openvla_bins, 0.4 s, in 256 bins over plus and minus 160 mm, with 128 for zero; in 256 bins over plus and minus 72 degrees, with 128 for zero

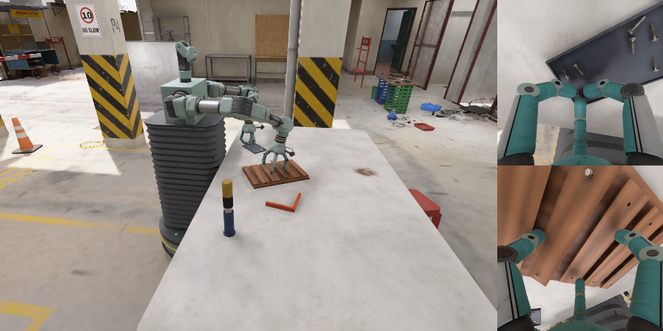R 133 9 1408, -20 90 39, -93 -5 -37, 110, tips 0 -63 147, 54 31 147, -54 31 147. L 2 -145 1743, 0 88 47, 62 37 -69, 12, tips 0 14 133, 12 -7 133, -12 -7 133. Base. Camera 702, 0 -88 -47

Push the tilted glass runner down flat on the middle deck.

128 125 128 128 128 128 198 128 128 128 128 128 128 128 128 128 128 128 128 128 128 128 22 128 128 128 128 128 128 128 128 128 128 128 128
